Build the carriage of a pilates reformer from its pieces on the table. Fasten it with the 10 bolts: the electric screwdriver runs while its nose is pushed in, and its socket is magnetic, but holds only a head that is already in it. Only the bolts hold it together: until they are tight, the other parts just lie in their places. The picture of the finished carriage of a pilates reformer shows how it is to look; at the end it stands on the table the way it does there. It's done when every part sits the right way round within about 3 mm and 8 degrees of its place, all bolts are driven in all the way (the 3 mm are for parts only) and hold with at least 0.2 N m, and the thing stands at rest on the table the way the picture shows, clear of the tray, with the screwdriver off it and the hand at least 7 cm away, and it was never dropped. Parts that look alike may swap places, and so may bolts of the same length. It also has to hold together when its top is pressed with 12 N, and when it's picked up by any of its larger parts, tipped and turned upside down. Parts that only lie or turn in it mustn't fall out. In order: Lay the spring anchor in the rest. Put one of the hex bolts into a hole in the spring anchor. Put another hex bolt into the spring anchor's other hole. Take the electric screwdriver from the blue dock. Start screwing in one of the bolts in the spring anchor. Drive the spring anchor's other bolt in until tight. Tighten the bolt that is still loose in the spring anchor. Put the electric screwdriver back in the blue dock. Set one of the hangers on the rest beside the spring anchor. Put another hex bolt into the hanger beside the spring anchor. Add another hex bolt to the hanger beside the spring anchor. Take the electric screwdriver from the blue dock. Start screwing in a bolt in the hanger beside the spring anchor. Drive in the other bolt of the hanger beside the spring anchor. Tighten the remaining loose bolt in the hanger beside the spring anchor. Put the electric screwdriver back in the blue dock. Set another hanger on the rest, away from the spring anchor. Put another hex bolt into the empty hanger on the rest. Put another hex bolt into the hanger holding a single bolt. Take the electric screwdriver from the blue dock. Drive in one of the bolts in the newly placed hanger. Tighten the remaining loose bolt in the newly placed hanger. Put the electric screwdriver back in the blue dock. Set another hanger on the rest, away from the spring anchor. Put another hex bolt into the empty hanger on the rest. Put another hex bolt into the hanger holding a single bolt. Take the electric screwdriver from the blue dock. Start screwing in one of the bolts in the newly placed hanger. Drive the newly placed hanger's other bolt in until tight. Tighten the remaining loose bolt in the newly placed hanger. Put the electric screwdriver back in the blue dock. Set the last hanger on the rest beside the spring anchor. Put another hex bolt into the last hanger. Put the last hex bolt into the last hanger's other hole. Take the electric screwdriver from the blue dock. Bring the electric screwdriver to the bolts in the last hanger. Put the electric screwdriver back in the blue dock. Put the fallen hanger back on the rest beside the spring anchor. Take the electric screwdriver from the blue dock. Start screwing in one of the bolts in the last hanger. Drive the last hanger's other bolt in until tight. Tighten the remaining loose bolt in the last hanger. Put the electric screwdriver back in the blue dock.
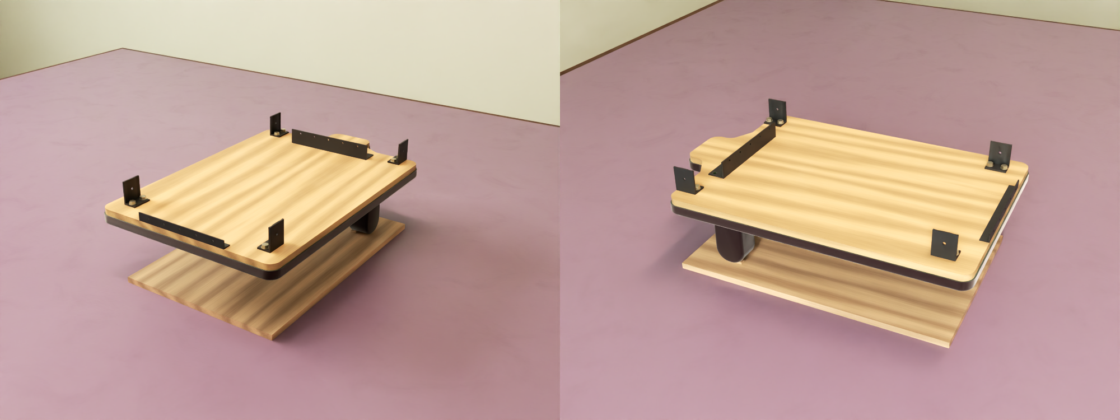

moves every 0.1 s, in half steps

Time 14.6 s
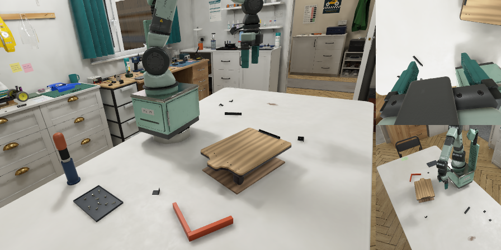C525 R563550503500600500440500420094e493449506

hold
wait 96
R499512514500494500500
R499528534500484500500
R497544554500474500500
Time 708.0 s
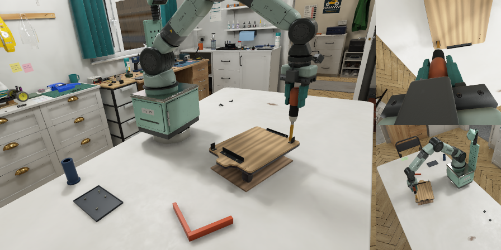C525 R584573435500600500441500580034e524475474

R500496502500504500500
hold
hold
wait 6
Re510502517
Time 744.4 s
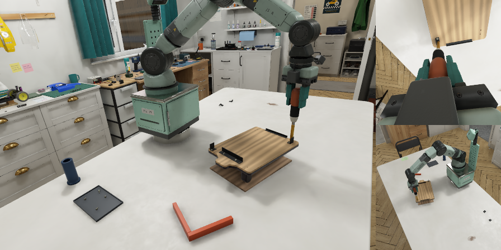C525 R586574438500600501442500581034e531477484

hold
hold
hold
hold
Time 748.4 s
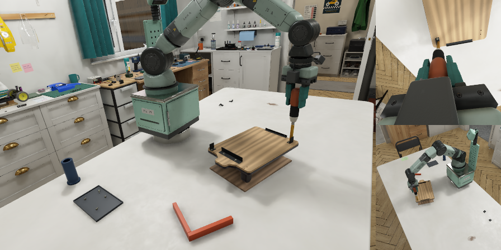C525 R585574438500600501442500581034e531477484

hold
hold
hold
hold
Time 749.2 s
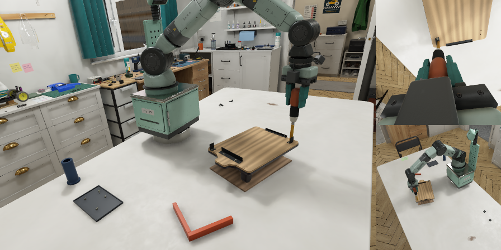C525 R585574438500600501442500581034e531477484

R500504500
R500512500
R500516500
hold
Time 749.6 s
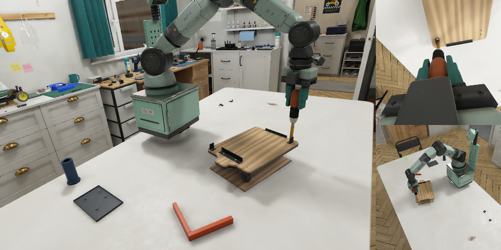C525 R585575438500600501442499581034e531478484

hold
hold
hold
hold
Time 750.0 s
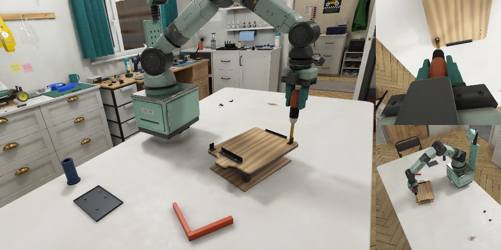C525 R585576437500600501442499581034e531478484

R500502502
R500494502
R500492500
hold
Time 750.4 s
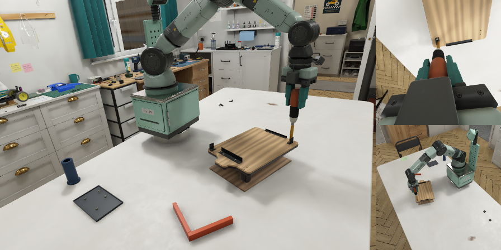C525 R585575438500600500442500581034e531477484

hold
hold
hold
hold
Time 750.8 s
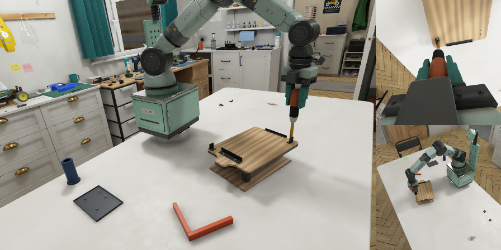C525 R585575438500600501442499581034e531477484

hold
hold
hold
hold
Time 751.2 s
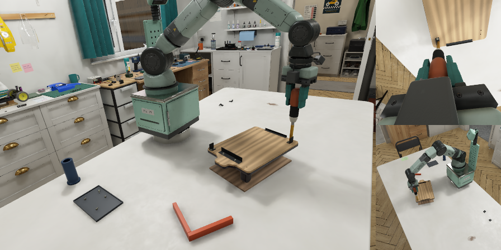C525 R585574438500600501442499581034e531477484

hold
hold
hold
hold
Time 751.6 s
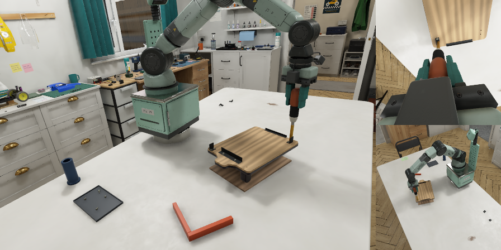C525 R585574438500600501442499581034e531477484

hold
hold
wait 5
R500504500
R498512500
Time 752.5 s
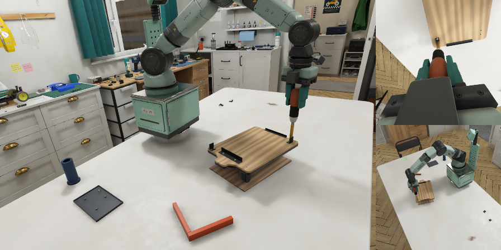C525 R585575438500600501442499581034e531477484

R498516500
hold
hold
hold
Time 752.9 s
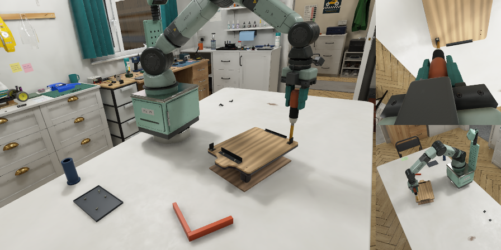C525 R585576438500600501442499581034e531478484

hold
hold
R500502500
R500494500
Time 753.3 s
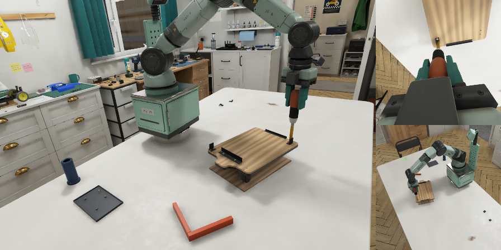C525 R585575437500600501442499581034e531478484

R500492502
hold
hold
hold
